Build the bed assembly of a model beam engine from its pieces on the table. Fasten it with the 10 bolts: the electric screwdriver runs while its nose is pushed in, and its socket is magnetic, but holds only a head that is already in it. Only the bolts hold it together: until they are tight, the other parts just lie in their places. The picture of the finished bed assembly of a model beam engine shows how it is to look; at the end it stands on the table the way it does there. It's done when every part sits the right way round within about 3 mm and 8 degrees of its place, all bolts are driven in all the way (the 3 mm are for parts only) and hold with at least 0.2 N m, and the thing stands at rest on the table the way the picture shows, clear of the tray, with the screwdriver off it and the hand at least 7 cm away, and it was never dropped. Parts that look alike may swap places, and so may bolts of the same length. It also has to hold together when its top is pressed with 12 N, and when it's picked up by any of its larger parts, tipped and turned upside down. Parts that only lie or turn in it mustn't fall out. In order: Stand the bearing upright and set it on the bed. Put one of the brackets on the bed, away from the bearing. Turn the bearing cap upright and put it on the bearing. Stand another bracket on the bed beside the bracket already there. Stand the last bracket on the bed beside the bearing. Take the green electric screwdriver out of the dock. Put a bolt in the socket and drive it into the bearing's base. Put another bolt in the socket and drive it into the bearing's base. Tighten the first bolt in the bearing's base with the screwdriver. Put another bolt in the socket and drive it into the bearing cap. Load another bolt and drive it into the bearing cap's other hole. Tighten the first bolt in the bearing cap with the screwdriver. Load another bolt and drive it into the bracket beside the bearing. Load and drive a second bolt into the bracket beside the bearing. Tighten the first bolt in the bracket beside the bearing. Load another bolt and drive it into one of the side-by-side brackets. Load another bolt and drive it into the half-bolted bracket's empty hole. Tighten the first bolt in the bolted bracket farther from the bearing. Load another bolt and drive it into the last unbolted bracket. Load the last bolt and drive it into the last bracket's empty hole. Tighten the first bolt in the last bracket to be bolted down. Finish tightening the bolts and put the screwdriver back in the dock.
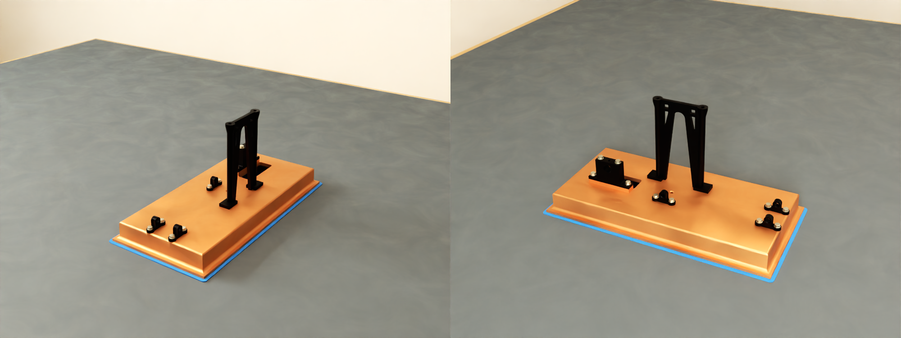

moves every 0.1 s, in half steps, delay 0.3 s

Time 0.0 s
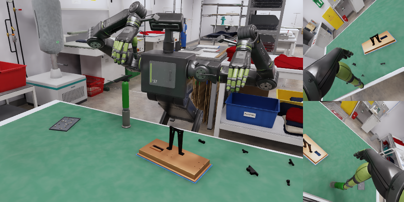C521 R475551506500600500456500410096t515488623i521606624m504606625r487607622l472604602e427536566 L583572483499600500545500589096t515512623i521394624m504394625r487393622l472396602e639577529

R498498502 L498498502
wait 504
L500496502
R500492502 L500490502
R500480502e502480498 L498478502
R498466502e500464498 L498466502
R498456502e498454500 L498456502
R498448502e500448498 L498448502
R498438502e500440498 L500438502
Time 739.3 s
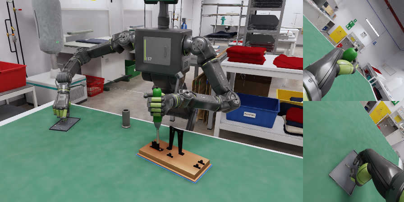C521 R390636529500600500509500400002t518534606i518560608m506543574r490540566l479539559e390570626 L490580456401495483483514598000t535437603i520464571m505465570r491470565l479471564e595606525

hold
hold
Lm501490484
L504496501
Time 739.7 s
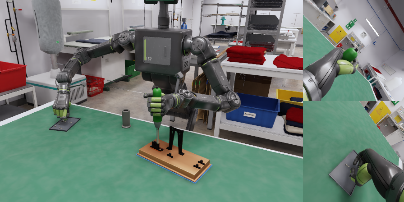C521 R390636529500600500509500400002t518534606i518560608m506543574r490540566l479539559e390570626 L490580456401495484483514598000t535437603i520464571m505465570r491470565l478471564e595606524

L506492499
L506492499l500490483
L508490501
L506486503m500490484
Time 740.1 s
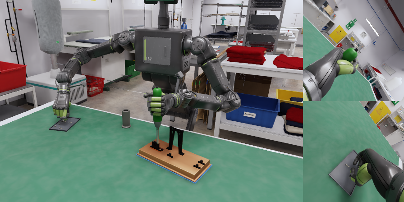C521 R390636529500600500509500400002t518534606i518560608m506543574r490540566l479539559e390570626 L490580456401495484483513598000t535437603i520464571m506465570r491470565l478471564e596606524

R502496502 L503484505
L501486504r499486490
L502486502
L502482500m500490485
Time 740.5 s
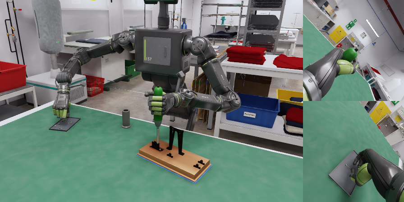C521 R390636529500600500509500400002t518534606i518560608m506543574r490540566l479539559e390570626 L491578456402494483483513598000t535437603i520464571m506465570r491470565l478471564e596606525

L502482502
L502482502
L504484503l501490483
hold
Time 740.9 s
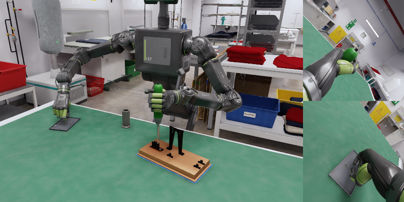C521 R390636529500600500509500400002t518534606i518560608m506543574r490540566l479539559e390570626 L491575456402494483483513598000t535437603i520464571m506465570r491470566l478471564e596605523

Lr498487489
hold
hold
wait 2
Ll500490483
